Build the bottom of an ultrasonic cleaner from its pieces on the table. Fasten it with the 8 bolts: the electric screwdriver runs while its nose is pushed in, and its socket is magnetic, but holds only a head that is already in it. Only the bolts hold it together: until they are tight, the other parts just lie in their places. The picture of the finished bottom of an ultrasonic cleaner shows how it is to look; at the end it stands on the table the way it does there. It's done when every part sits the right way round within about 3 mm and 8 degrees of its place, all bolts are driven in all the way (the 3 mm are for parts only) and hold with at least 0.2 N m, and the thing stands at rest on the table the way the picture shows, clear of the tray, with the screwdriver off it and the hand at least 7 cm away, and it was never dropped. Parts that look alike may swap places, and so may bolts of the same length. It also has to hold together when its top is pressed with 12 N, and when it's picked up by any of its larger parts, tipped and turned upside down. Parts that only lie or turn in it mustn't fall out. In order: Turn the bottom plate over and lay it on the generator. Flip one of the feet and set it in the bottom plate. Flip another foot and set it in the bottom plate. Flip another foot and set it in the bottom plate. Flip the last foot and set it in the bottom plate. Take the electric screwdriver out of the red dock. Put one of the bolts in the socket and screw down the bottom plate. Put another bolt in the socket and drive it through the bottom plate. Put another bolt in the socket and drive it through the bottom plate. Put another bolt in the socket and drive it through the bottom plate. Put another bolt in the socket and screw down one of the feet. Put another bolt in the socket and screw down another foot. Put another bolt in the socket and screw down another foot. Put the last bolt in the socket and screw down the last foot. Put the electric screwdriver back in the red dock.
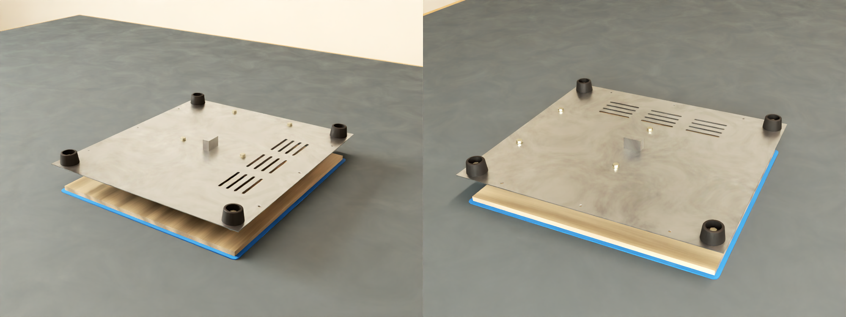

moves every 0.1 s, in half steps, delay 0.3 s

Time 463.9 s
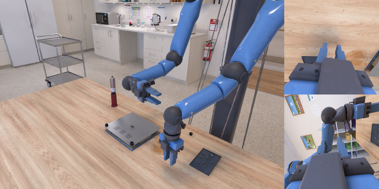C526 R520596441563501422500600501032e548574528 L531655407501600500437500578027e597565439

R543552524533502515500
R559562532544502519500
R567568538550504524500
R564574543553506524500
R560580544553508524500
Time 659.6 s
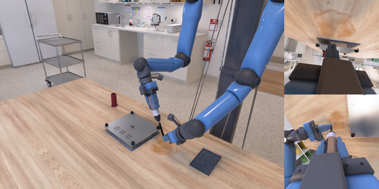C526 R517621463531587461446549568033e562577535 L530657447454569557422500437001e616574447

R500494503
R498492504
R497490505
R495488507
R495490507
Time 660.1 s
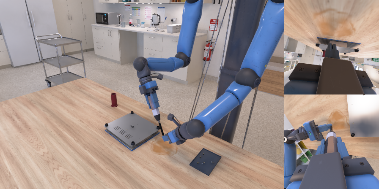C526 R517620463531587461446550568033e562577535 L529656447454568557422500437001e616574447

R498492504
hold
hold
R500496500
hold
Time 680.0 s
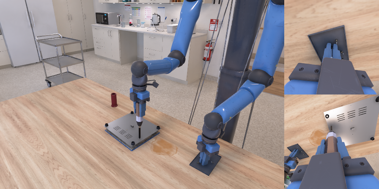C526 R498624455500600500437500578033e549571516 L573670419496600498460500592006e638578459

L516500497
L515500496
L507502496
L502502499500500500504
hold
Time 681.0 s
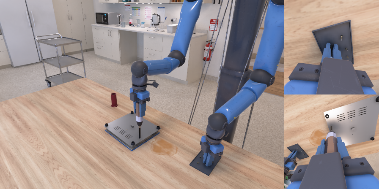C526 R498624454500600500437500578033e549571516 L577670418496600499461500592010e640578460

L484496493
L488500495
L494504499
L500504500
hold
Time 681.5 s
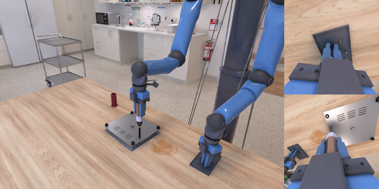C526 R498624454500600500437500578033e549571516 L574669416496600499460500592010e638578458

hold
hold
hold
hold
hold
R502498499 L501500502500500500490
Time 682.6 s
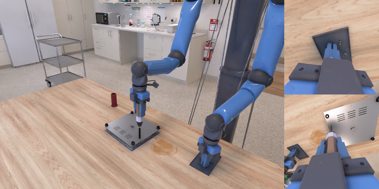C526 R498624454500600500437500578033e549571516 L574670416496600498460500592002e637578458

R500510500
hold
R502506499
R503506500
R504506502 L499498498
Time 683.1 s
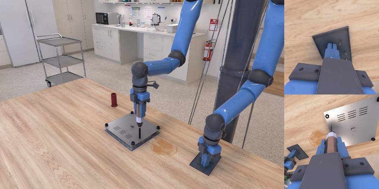C526 R498625455500600500437500578033e549571516 L574670417496600499460500592002e637578458

R503506503 L499496498
L499490498
R500506503 L500484500
L498478501
R498508504 L498472501
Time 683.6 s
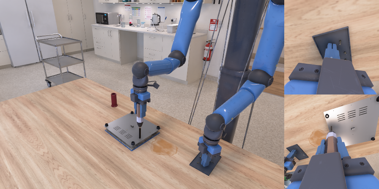C526 R498625455499600500437499578033e550571516 L574669416496600499460500592002e637578458

R497508503 L501468502
R497506500 L501466502
R499506498 L500468500
R502508499 L497474500
R503506500 L497480500
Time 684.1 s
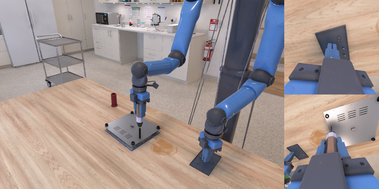C526 R498625455500600500437500578033e549571516 L574662417495600498460500592002e640578459

L500488500
R501506502 L500494500
hold
R501508502
hold
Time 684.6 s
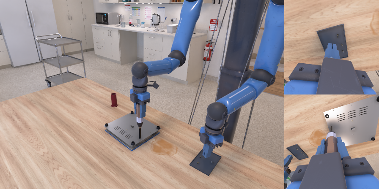C526 R498625455500600500437500578033e549571516 L574656417496600499460500592002e641578460

hold
R501506502
hold
hold
R501508502
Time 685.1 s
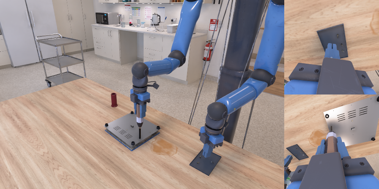C526 R498626455500600500437500578033e549571516 L574656417496600499460500592002e641578461

hold
hold
hold
hold
hold
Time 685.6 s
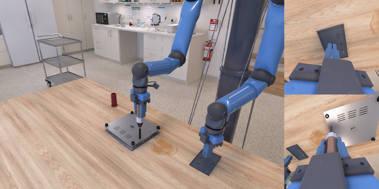C526 R498626455500600500437500578033e549571516 L574656417496600499460500592002e641578460

hold
hold
hold
hold
hold
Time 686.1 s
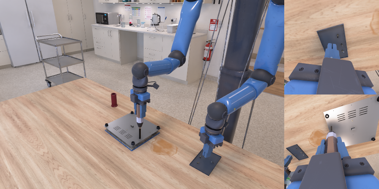C526 R498626455500600500437500578033e549571516 L574656417496600499460500592002e641578461

hold
hold
R501508502
hold
hold
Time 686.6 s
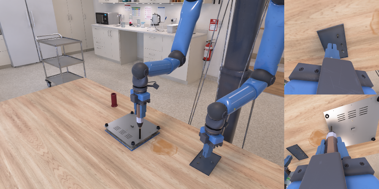C526 R498626455500600500437500578033e549571516 L574656417496600499460500592002e641578461

R503506503
hold
R501506502
hold
hold
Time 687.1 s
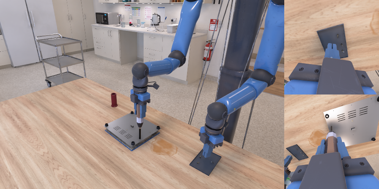C526 R498626455499600500437500578033e550571516 L574656417496600499460500592002e641578461

R500506500
hold
R501508502
hold
R500508500
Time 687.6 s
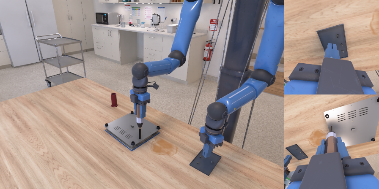C526 R498626455500600500437500577033e549571516 L574656417496600499460500592002e641578461

R500508500
hold
R501508502 L499500498
hold
hold
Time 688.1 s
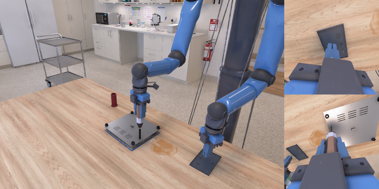C526 R498626455500600500437500578033e549571516 L574656417496600499460500592002e641578461

hold
hold
hold
hold
hold
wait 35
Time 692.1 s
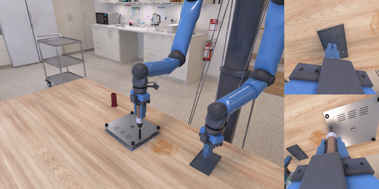C526 R498627455500600500437500578033e549571516 L574656417496600499460500592002e641578460

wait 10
L495500504501496502500
R500506500 L491502508505488503500
R500502500 L483502511509478505500
R498498501 L474504516514470507500
R500496500 L462504526519458508500
R501494502 L451502532528446508500
R503488500 L448500535532440507500
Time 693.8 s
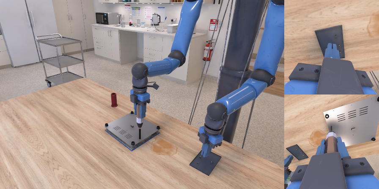C526 R498626455500600500437500578033e549571516 L572656418493600502452495588002e641578460

R503482500 L448500535533438506500
R503476500 L452500536535440505500
R501474502 L452500536535444502500
R503474503499500498500 L451500538537446498500
R504478505496500495500 L445498537540444495500
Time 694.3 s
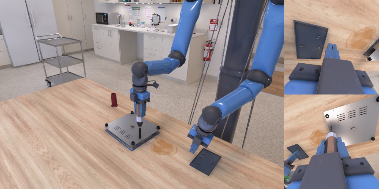C526 R498624454500600500437500578033e550571516 L559657426481596520417474549002e635578456

R514478511490500490500 L445498540543442493500
R525476521481500487500 L448496540545444492500
R538480528474500480500 L452496539545448489500
R549482532468500474500 L455498537547452488500
R552486532468500474500 L461496532540460488500
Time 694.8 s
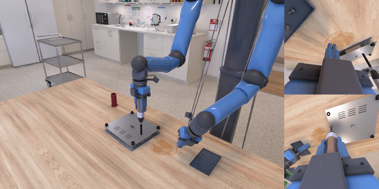C526 R500618456504600496437505578033e550572518 L545658437467586540405470488002e628577452

R548494528471500477500 L469496525531470490500
R538504518476500481500 L477498516522480492500
R529510510483500486500 L486498509516486495500
R520512502491500492500 L494498505
R512514498
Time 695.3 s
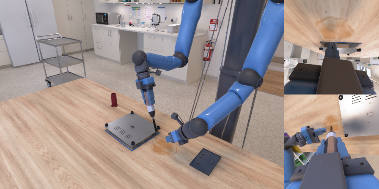C526 R513615464526591467443542571033e560577534 L532657447456570556419496441002e618575447

R506510498499500498500 L501500502500500500500
R504504499
R503500500 L500498500
hold
hold
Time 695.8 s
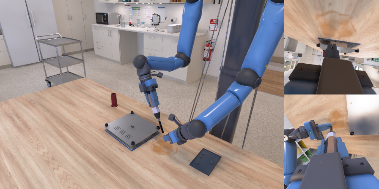C526 R517618465531587462446549568033e562577535 L531657447454568557422500437002e617574447

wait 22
R500498500
R502502499
R503506497
R502506496
R500504497
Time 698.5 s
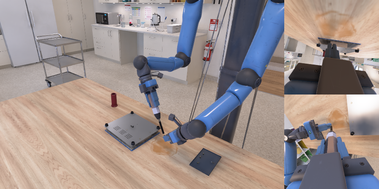C526 R517619464531587462446550568033e562577536 L531657447454568557422500437002e617574447

R502502499
hold
R503500500
hold
hold
R502498499
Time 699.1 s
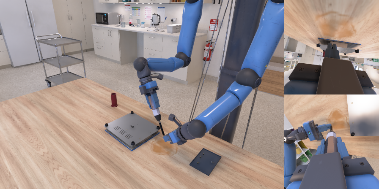C526 R518621464531587462446550568033e562577535 L531657447455568557422500437002e617574447

R500498497
R500498497
hold
R498500501
R500502503
R502502506
R507500505
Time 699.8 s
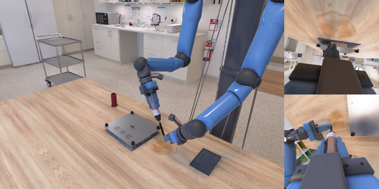C526 R517620463531587462446549568033e562577535 L531657447454568557422500437002e617574447

hold
R506498498
R506498495
R502498493
R499498496
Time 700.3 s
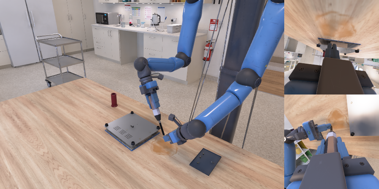C526 R518621464531587461446550568033e563577536 L531657447455568557422500438002e617574447

R499502498
R502506499
R503510495
R506512492
R506508492
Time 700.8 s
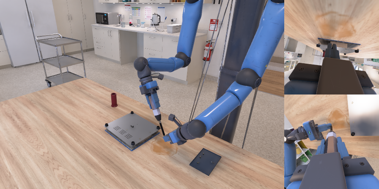C526 R518621463532587462446550568033e562577535 L531657447455569557422500437002e617574447

R503502495
R502496499
R501494502
R501498502
hold
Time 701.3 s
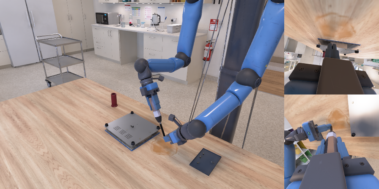C526 R518622463531587463445549568033e562577535 L531657447455569557422500437001e617574447

hold
hold
hold
hold
hold
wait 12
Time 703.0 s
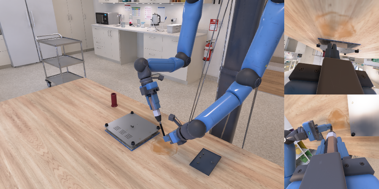C526 R518621463531587462446549568033e562577535 L531657447455569557422500437001e617574447

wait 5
L500498503501500502514
R502498499 L500498503501500502513
R502496499
R500494497
hold
R500494500
hold
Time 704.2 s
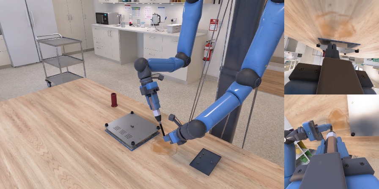C526 R518621463531587462446549568033e562577535 L531657447454568557422500437012e617574447

R501494502
R501494502
R498492504
R495488507
R496484508
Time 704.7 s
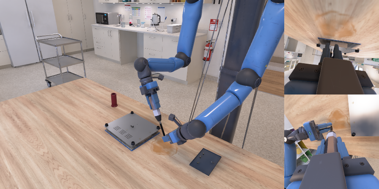C526 R518621463531587462446550568033e562577535 L531657448454568557422500437014e617574447

R496480508
R495478509
R494482508 L502498499
R494490508501500502500 L502492499498502501500
R490496510504500505500 L503488500495506504496
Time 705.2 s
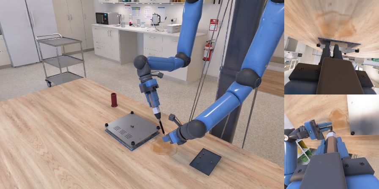C526 R517618464531587462446550568033e562577536 L531657448454568557422500437014e617574447

R486496517508500506500 L506490498488514507500
R479496522512500508500 L509490495482522512500
R473498530514500511500 L513490494475532520505
R467500535517500514500 L516494492469542525514
R465502536517500514500 L520496489465548526500
